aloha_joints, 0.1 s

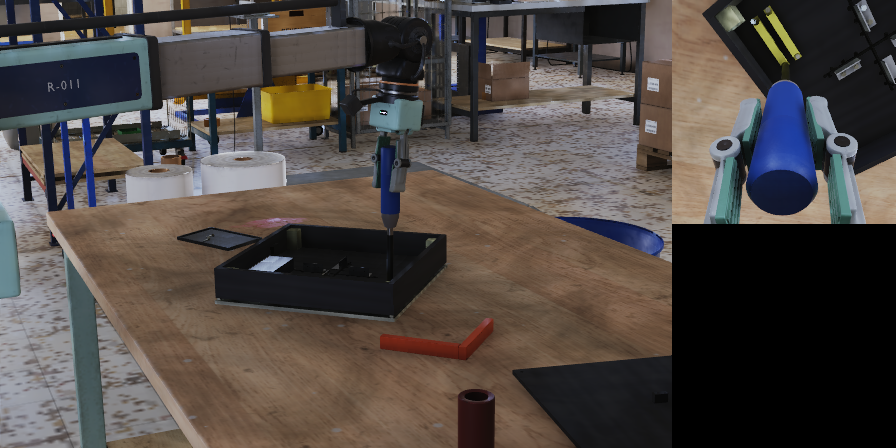R joints -16 91 164 164 0 -99 1, 775 209 201, -14 -3 -99, -25 97 1, 31. Torso joints 685. Base. Camera 16 -1396 583, 37 90 -25, 92 -39 -2
[-0.279, 1.585, 0.164, 0.164, 0.002, -1.729, 0.026, 0.32, 0.685, 0.000, 0.000, 0.000]

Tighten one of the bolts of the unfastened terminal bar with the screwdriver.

[-0.279, 1.585, 0.164, 0.164, 0.000, -1.727, 0.027, 0.22, 0.685, 0.000, 0.000, 0.000]
